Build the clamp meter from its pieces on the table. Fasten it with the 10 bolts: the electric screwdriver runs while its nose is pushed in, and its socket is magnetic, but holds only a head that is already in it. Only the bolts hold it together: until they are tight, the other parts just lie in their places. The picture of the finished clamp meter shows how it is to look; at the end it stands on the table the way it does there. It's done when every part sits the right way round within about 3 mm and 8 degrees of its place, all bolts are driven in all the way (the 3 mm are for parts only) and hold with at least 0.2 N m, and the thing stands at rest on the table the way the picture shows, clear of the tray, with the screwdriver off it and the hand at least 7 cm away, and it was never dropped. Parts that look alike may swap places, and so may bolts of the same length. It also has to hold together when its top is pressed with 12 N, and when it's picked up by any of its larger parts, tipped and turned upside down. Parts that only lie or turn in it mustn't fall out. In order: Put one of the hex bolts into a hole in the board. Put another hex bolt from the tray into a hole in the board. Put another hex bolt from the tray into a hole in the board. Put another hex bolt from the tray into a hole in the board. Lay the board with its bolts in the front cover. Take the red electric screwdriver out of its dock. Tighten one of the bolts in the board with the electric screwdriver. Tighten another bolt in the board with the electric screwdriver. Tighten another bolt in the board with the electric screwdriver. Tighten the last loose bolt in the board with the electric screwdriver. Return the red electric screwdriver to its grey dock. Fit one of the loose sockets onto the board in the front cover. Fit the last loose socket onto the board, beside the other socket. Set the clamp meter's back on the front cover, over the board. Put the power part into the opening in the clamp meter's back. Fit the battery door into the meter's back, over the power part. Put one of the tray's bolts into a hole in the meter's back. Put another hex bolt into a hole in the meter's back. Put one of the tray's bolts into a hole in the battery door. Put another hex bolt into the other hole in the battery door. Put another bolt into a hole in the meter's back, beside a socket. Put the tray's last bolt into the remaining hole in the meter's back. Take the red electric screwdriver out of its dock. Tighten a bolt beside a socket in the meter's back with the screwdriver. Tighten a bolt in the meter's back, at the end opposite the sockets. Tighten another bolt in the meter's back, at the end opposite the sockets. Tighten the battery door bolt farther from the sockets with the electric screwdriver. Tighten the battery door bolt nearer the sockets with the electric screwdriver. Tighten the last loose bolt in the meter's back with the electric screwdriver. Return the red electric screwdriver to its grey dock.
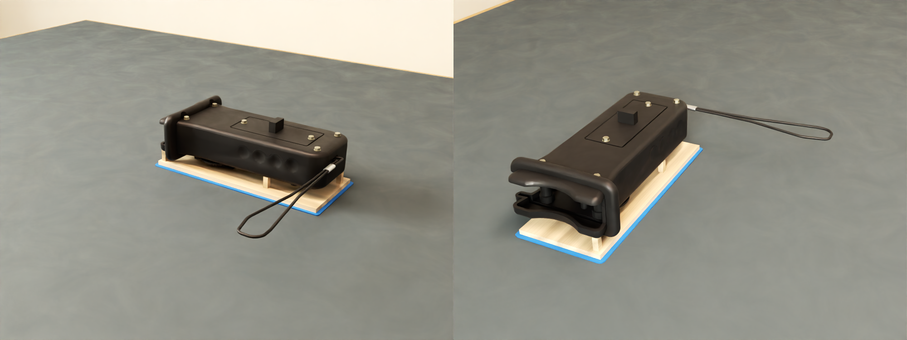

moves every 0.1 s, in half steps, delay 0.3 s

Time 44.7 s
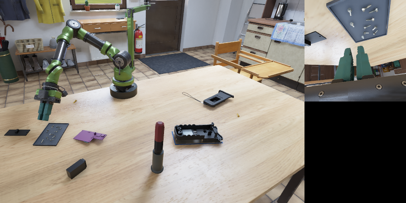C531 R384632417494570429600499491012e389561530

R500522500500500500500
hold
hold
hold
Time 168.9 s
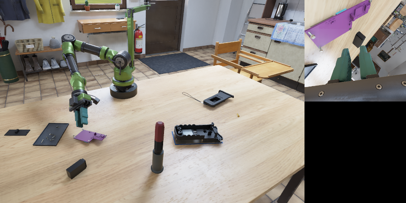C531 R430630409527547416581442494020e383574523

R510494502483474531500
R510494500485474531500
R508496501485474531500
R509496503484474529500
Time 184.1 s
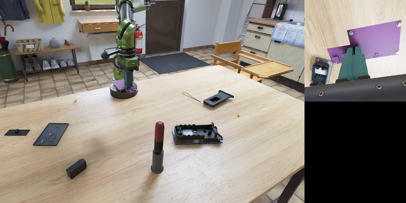C531 R479596433500600501443499582003e467517508

R597526475500462498500
R600526480500462498500
R601528484498464498500
R601526488498462498500
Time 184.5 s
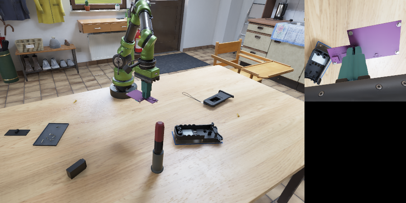C531 R502604424500600501421499562003e489525498

R599524488500460500500e528528469
R597524489500460500500e518528461
R597524489498462498500e516530459
R599526488498460498500e522538458
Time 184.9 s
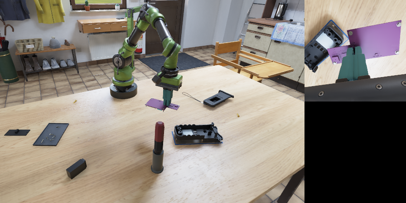C531 R521610422500600501408500540003e496530493

R597526489500460498500e523546452
R587530488500464498500
R569538489498472498500e523548464
R545544493498480498500
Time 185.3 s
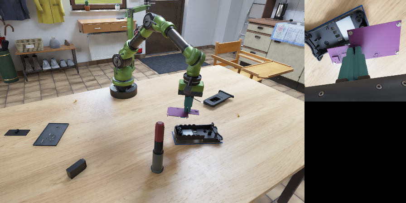C531 R543616420499600501401499511003e501538484

R521538495e503520481
R506528497
hold
hold
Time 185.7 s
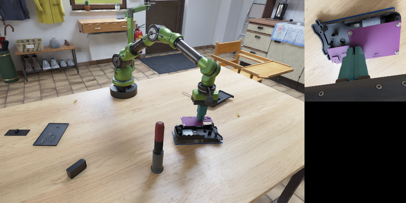C531 R556625419499600500400499492003e507548476

R500498500
hold
hold
hold
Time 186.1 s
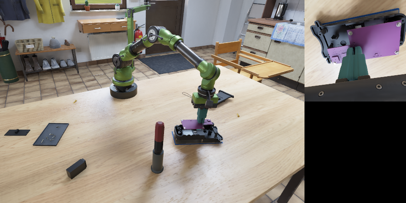C531 R556628418500600500400500492003e506550475

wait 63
R502504500
R504508499502500500500
R504510499
R502512500
R500514500
R500516500
R500516500
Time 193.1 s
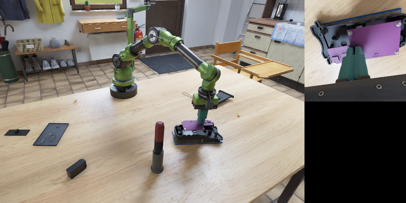C531 R557629418500600501400500492003e507551474

R498516500
R498510500
hold
hold
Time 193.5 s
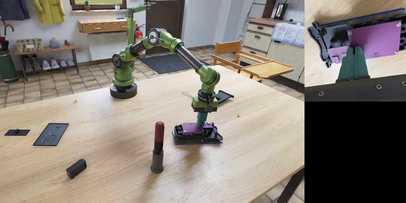C531 R557633418500600501400500492003e507552473

hold
hold
hold
hold
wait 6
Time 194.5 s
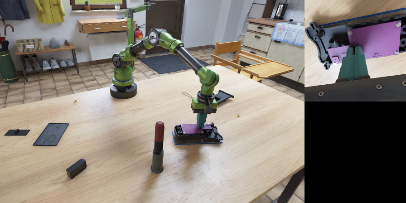C531 R556634418500600501400500492003e507552473

R500504500
R500508500
R500510500
R500512500
R500512500
R500510500
R500506500
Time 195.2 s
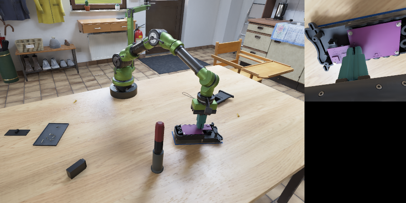C531 R556635418500600501400500492003e508553473

R500504500
R502504500
R502504500
hold
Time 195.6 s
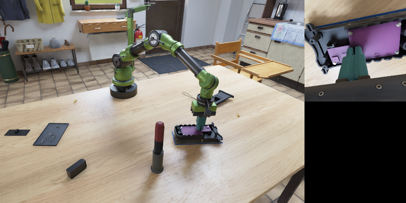C531 R556638418500600501400500492003e508553473

hold
hold
hold
hold
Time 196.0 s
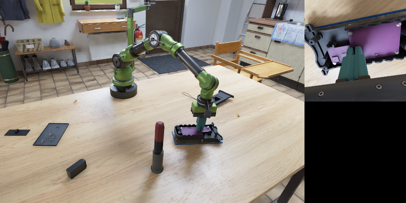C531 R557638418500600501400500492003e508554472

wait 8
R500502498
R500504498
hold
R500502498
hold
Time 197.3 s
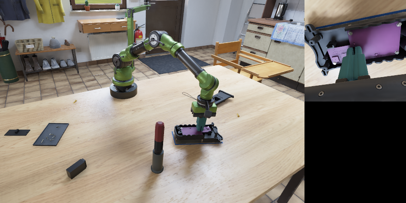C531 R557639418500600501400500492003e508554472

hold
R500502500
hold
R502502502
